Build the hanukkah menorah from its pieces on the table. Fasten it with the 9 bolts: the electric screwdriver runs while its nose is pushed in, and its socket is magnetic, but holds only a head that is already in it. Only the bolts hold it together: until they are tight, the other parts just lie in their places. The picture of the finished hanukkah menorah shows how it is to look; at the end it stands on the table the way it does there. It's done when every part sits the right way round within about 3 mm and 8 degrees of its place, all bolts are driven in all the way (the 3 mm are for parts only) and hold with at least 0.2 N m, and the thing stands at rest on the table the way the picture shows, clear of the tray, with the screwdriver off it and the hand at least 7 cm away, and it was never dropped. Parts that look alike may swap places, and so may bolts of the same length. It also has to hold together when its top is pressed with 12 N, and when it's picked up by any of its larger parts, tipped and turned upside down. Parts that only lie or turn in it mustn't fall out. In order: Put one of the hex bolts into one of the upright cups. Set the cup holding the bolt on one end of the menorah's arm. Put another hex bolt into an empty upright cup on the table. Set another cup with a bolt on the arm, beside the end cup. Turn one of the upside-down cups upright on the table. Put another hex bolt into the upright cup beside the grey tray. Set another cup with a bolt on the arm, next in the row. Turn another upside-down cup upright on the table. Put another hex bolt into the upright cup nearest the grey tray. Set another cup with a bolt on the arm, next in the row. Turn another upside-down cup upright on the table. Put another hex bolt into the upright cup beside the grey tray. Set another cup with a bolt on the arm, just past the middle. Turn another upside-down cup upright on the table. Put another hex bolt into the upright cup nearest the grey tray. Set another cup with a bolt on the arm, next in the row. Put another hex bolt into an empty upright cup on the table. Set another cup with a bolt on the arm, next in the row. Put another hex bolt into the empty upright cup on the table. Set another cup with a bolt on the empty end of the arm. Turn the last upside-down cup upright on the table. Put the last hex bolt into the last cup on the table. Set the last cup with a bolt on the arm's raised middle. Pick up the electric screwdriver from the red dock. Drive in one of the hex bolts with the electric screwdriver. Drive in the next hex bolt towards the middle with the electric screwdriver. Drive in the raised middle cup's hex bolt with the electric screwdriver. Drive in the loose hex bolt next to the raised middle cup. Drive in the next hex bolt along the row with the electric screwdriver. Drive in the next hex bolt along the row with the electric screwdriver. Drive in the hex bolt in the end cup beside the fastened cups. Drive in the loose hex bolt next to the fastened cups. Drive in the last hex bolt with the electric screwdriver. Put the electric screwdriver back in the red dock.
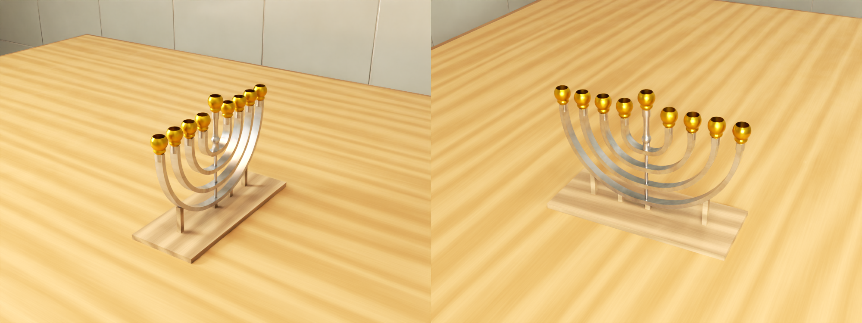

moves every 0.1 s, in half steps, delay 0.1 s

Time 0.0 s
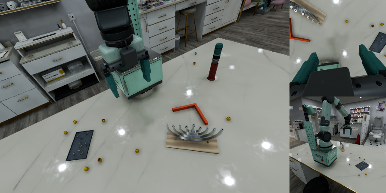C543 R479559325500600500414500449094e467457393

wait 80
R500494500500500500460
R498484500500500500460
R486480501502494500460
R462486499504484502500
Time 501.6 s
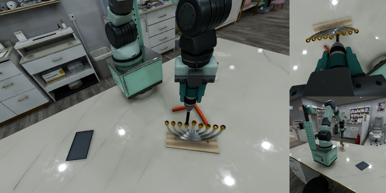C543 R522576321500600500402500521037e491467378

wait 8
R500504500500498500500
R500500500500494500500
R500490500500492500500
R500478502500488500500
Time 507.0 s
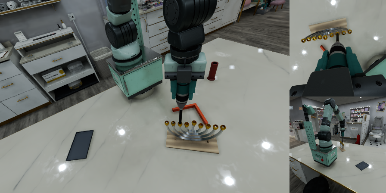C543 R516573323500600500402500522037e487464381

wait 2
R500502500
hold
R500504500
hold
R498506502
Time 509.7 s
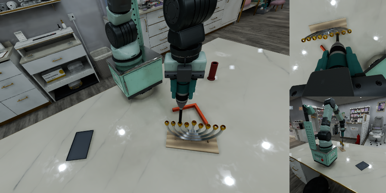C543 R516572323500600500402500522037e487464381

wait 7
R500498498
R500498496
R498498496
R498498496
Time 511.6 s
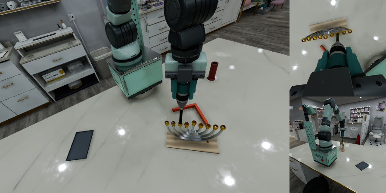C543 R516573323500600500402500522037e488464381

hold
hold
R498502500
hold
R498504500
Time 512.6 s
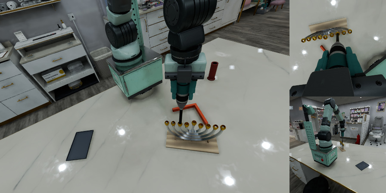C543 R516573323500600500402500522037e488464381

hold
hold
hold
hold
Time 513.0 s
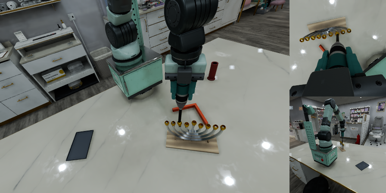C543 R516574323499600502402498522037e488465380

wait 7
R500500496
R500496494
R502492496
R502490496
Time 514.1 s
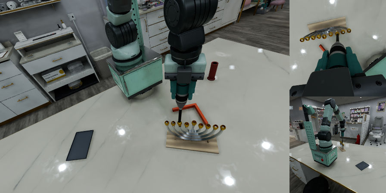C543 R516573323499600502402499522037e488465380

R500492500
R500494500
hold
hold
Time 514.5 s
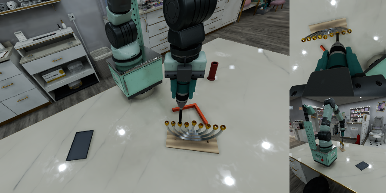C543 R516572323500600500402500522037e487464381

hold
hold
hold
hold
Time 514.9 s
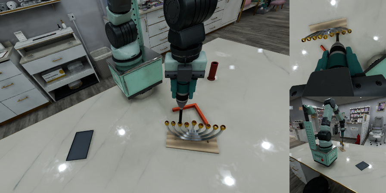C543 R516572323500600500402500522037e487464381

hold
hold
R500498498
hold
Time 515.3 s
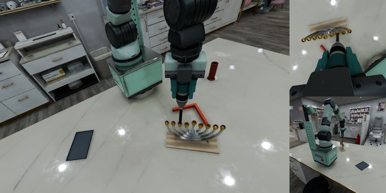C543 R516572323500600500402500522037e487464381

R502498498
hold
hold
R498498502
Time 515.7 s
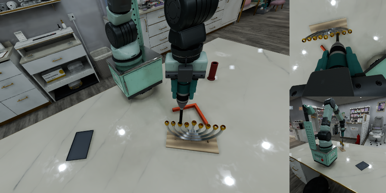C543 R516572323500600500402499522037e488464381

hold
R498500502
R500502502
R500502502
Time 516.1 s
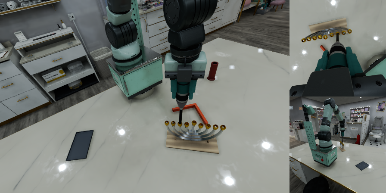C543 R516573323500600500402500522037e487464381

R500502500
hold
hold
hold
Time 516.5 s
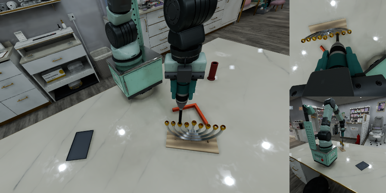C543 R516573323499600500402499522037e488464381

R500502500
hold
R502504502
R502504502
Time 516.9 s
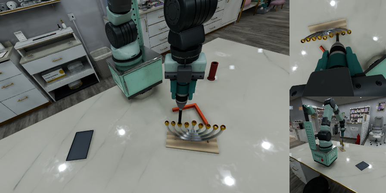C543 R516573323499600500402499522037e488464381

R502504502
R502506500
hold
R502506502
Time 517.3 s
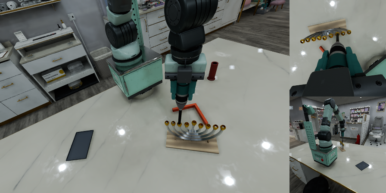C543 R516573323498600500402498522037e488465381

R504504502
hold
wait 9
R504500502
R504496502
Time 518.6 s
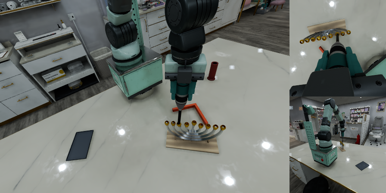C543 R515574323497600500402498522037e488465381

R504492500
R502490498
hold
hold
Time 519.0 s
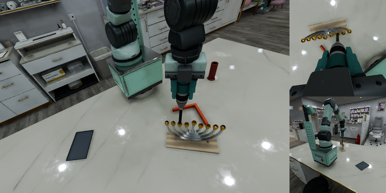C543 R516572323499600500402499522037e487464381

hold
hold
hold
hold
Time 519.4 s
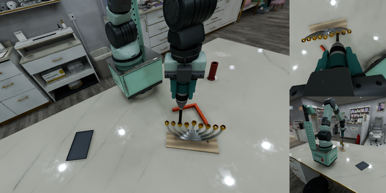C543 R516572323500600500402500522037e487464381

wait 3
R500498502
R502498502
R504498502
R504498500
hold
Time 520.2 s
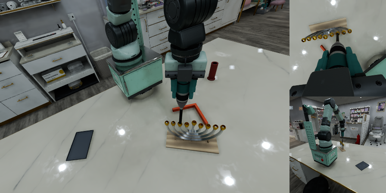C543 R516572323500600500402499522037e487464381

hold
R498496500
R494498498
R496500498
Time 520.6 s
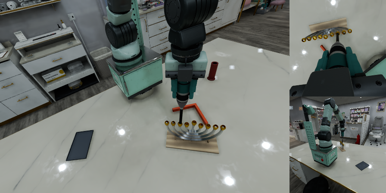C543 R516572323500600500402500522037e487464381

R498502500
R500502500
R500502500
hold
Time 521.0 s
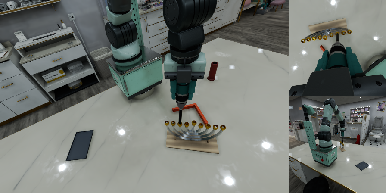C543 R516573323500600500402500522037e487464381

hold
R502498502
hold
R500500500
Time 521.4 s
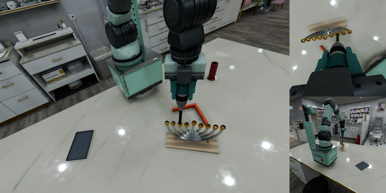C543 R516573323500600500402499522037e488464381

hold
R498502500
hold
R500506502
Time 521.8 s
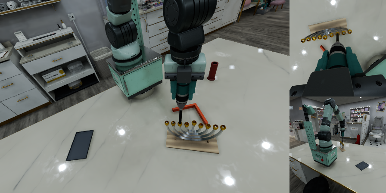C543 R516573323500600500402500522037e488464381

hold
R500506500
hold
hold
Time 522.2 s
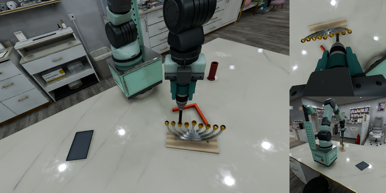C543 R516574323500600500402500522037e488465381

hold
hold
hold
hold
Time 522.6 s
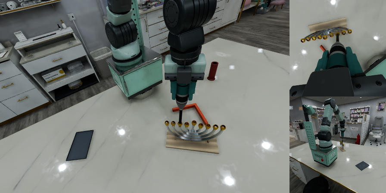C543 R516574323500600501402500522037e488465380

hold
hold
hold
hold
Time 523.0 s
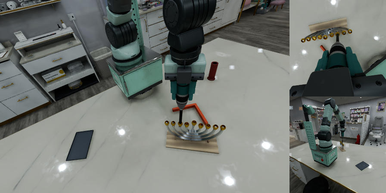C543 R516574323500600501402500522037e488465380

hold
hold
hold
R498506500
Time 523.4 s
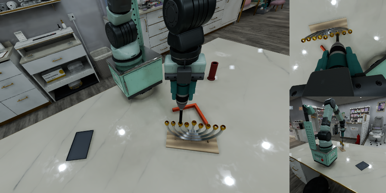C543 R516574323500600500402500522037e488465381

R498508500
hold
hold
R498508502500500502500
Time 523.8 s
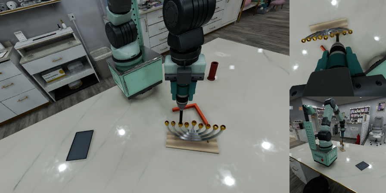C543 R516574323501600500402501522037e488465380

hold
hold
hold
hold
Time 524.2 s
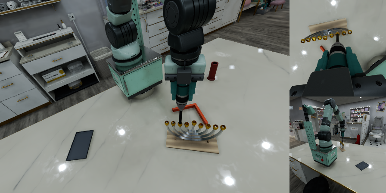C543 R516574323500600500402500522037e488465380

hold
hold
hold
hold
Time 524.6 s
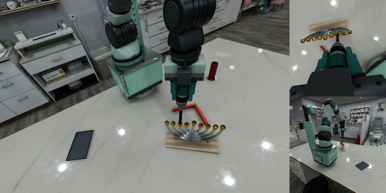C543 R516574323500600500402500522037e488465380

hold
hold
hold
hold
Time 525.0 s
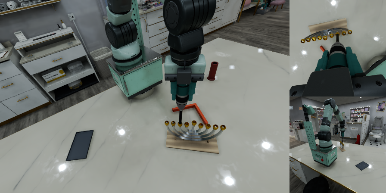C543 R516574323500600500402500522037e488465380

hold
hold
hold
R498506502
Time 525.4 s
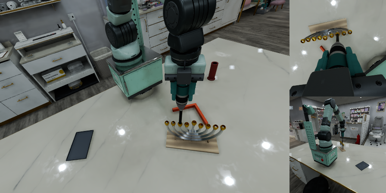C543 R516574323500600500402500522037e488465380

hold
hold
R500506500
hold
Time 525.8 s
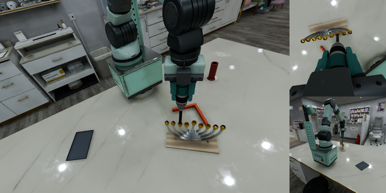C543 R516574323500600500402500521037e488465380

hold
R500506502
hold
hold
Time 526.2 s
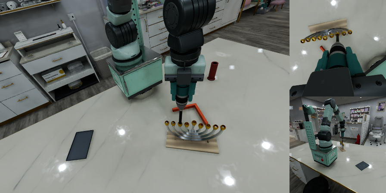C543 R516575323500600500402500522037e488465380

hold
R498506502
hold
R500506500
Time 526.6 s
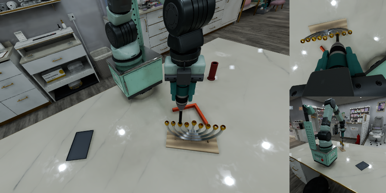C543 R516575323500600500402500521037e488465380

R500506500
hold
hold
R500506502
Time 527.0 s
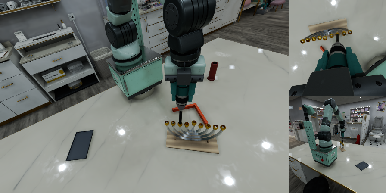C543 R516575323500600500402500521037e488465380

hold
R500508502
hold
hold
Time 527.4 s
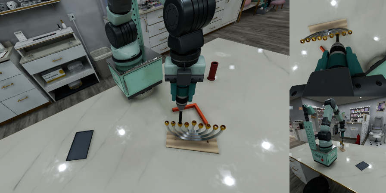C543 R516575323500600500402500522037e488465380

hold
hold
hold
hold
